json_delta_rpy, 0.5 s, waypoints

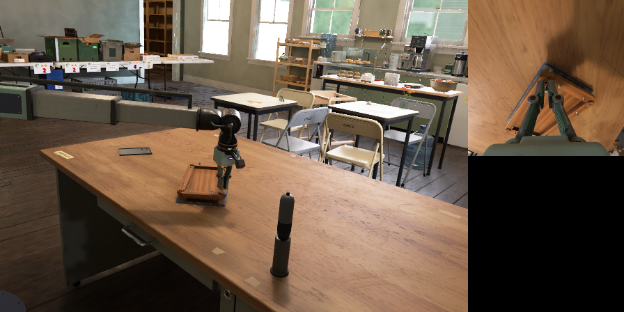R 715 -615 74, 3 11 -99, -98 22 0, 6. Base. Camera -148 -1502 578, 68 66 -31, 71 -70 6

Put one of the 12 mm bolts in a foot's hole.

{"arm": {"position": {"x": -0.1, "y": -0.9, "z": -5.9}, "rotation": {"roll": -0.3, "pitch": -2.2, "yaw": 0.0}, "grip": 0.00}}
